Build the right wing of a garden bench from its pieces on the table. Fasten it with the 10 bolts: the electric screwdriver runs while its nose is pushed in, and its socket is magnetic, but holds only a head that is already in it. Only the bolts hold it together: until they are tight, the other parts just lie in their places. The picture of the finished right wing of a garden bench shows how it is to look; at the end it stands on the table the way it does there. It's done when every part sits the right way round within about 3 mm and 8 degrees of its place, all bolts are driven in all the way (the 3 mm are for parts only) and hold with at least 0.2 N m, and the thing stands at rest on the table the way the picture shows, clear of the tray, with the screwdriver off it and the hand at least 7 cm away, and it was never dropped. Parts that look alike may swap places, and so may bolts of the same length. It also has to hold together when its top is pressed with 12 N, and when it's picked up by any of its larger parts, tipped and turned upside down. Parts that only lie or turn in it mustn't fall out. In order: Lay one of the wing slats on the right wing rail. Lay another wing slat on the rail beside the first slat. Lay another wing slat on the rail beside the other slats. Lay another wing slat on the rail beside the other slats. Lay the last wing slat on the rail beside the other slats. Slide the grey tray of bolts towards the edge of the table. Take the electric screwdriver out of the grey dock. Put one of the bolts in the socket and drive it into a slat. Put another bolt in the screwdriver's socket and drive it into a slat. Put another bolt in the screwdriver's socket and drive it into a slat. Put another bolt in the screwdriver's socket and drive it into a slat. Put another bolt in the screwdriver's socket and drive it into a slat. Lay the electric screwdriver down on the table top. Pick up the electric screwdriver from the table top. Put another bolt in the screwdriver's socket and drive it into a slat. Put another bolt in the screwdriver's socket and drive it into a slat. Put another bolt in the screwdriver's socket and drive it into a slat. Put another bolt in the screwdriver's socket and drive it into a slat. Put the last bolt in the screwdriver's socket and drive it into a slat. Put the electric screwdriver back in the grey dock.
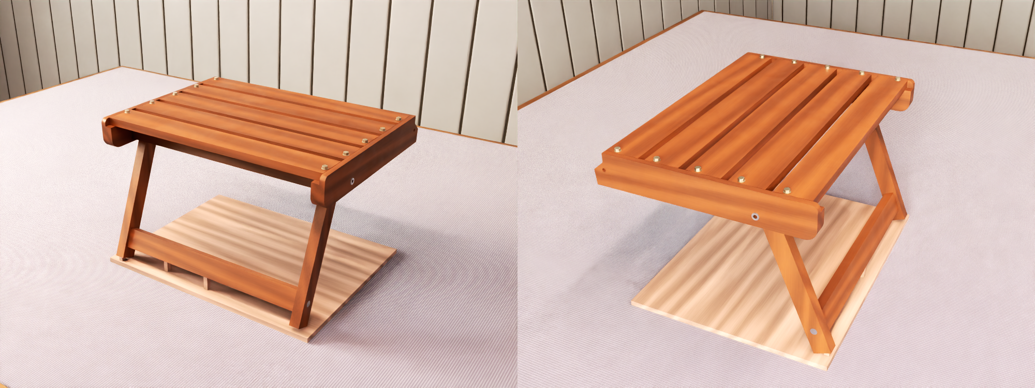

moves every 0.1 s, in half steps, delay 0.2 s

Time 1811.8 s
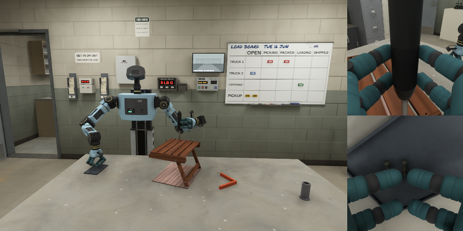C510 R364653588500600501433500426004t519490609i519510609m481510609r481490609e324592654 L509580603423500436436500577022t518519630i519481630m481481630r481519630e515608699

hold
hold
hold
hold
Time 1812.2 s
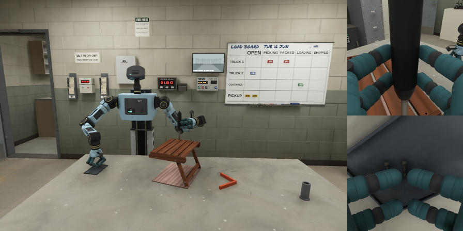C510 R364653588500600500433500426004t519490609i519510609m481510609r481490609e324592654 L509580603423500436436500577022t518519630i519481630m481481630r481519630e515608699

hold
hold
hold
L501506502
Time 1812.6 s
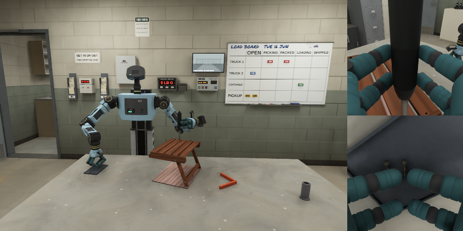C510 R364653588500600501433500426004t519490609i519510609m481510609r481490609e324592654 L509580603423500436436500577022t518519630i519481630m481481630r481519630e515608699

hold
hold
hold
L500506500
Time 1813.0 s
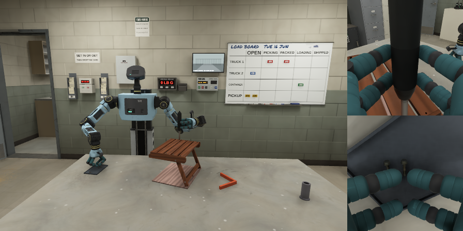C510 R364653588500600500433500426004t519490609i519510609m481510609r481490609e324592654 L509580603423500436436500577022t518519630i519481630m481481630r481519630e515608699

hold
L499506503m500534480
Lt500474488i500531482m500532482r500461477
Lt500474488i500529484m500530484
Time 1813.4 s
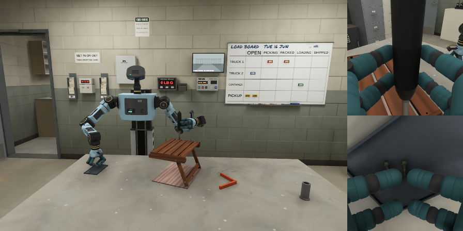C510 R364653588500600501433500426004t519490609i519510609m481510609r481490609e324592654 L510580602423500436436500577021t518522631i519484628m481484628r481522631e515608699

Lt500473488r500461476
Lt500475489i500532482m500533481r500462477
L500506500i500533481m500534480r500463478
Lm500535480
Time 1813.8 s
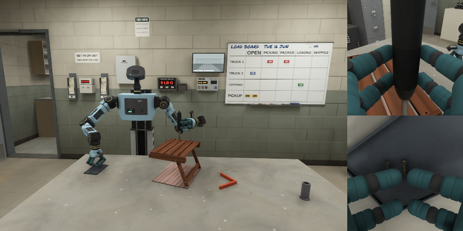C510 R364653588500600500433500426004t519490609i519510609m481510609r481490609e324592654 L509580603423500436436500577022t518520630i519482629m481481630r481520630e515608699

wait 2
L500480500
L500434500
L500416500
L499434503
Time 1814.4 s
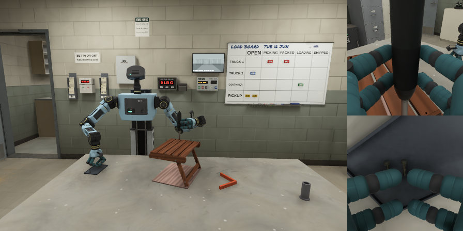C510 R364653588500600501433500426004t519490609i519510609m481510609r481490609e324593654 L509579603423500436436500577022t518520630i519482629m481481630r481520630e517607698

hold
hold
hold
hold
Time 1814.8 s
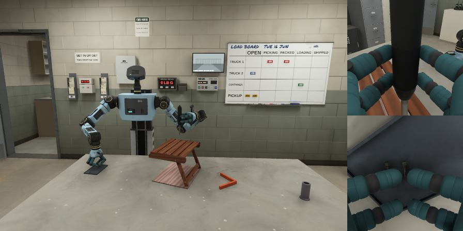C510 R364653588500600501433500426004t519490609i519510609m481510609r481490609e324592654 L510569602423500436436500577022t518520630i519482629m481481630r481520630e520606696

hold
hold
L497496503
hold
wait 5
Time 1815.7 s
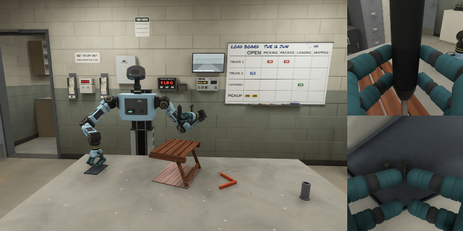C510 R364653588500600501433500426004t519490609i519510609m481510609r481490609e324592654 L509569602423500436436500577022t518520630i519482629m481481630r481520630e519606696

Lr500463477
hold
hold
Lt501476489
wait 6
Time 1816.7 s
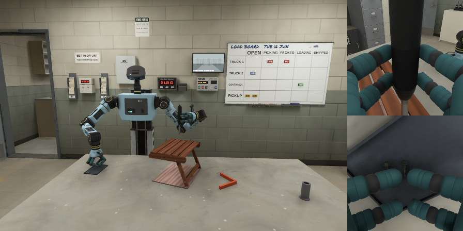C510 R364653588500600501433500426004t519490609i519510609m481510609r481490609e324592654 L509569602423500436436500577022t519520630i519481629m481481630r481519630e519606696

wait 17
Li500533481
hold
hold
hold
Lt500477490
hold
hold
hold
hold
hold
hold
hold
hold
hold
hold
hold
hold
hold
Li500533482r500463477
hold
hold
hold
Li500534481m500535480
hold
hold
hold
hold
hold
hold
hold
hold
hold
hold
hold
hold
hold
hold
Li500534482
R500498500499500498500
R506498498497500497500
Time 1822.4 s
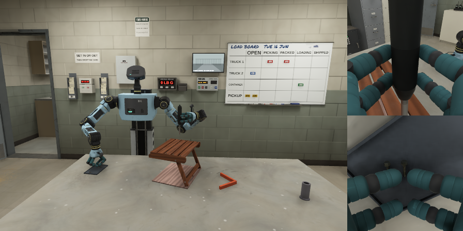C510 R364653588500600501433500426004t519490609i519510609m481510609r481490609e324592654 L509569602423500436436500577022t519519630i519481630m481481630r481519630e519606696

R510498492495500493500 Li500534481
R516498487492498490500
R519498483491498489500
R523500482489498489500
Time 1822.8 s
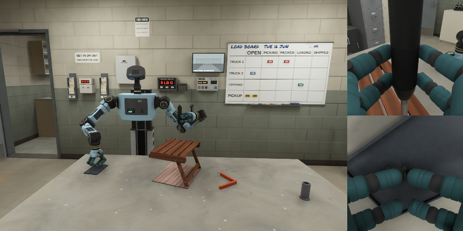C510 R366653587503600498433501426004t519490609i519510609m481510609r481490609e324593654 L509569602423500436436500577022t519519630i519481630m481481630r481519630e519606696

R522500480489498489500
R524498479489498489500
R521498483489498489500
R518502486492500490500
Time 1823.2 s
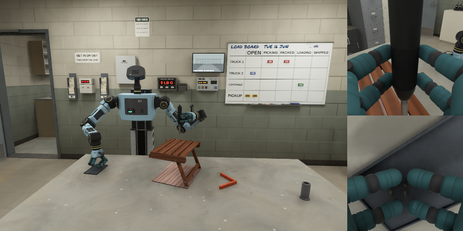C510 R369653584508599493434501425004t519490609i519510609m481510609r481490609e325593654 L509569602423500436436500577022t519519630i519481630m481481630r481519630e519606696

R511504491
R505508496497500497500
hold
R496504500
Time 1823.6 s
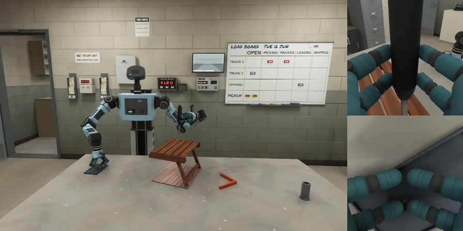C510 R373654581513599489434501425004t519490609i519510609m481510609r481490609e327594653 L509569602423500436436500577022t519519630i519481630m481481630r481519630e519606696

R493502499
R492502497
R494500496
R494498496
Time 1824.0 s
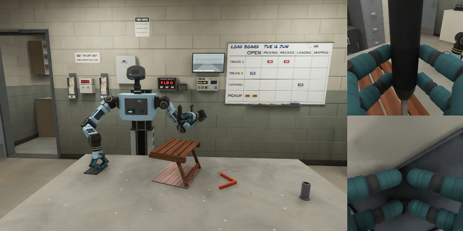C510 R372655580513598489434500425004t519490609i519510609m481510609r481490609e327594653 L509569602423500436436500577022t519519630i519481630m481481630r481519630e519606696

R494498496
R492498497
R494498496
R494498496
